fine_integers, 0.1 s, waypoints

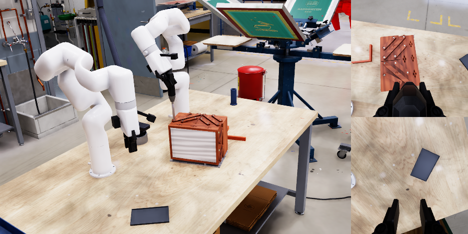R 399 -450 290, 0 0 -100, 88 -47 0, 34. L 281 -40 397, 55 7 -83, 16 -99 1, 32. Camera 1299 -1315 907, -57 73 -39, 80 59 -7
39929,-45035,28972,26899,16226,-28,3448,28118,-3950,39745,-29695,-2390,-8921,3177

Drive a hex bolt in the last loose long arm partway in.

39909,-44993,28993,27020,16065,53,3447,27947,-3921,39755,-29694,-2505,-8601,0
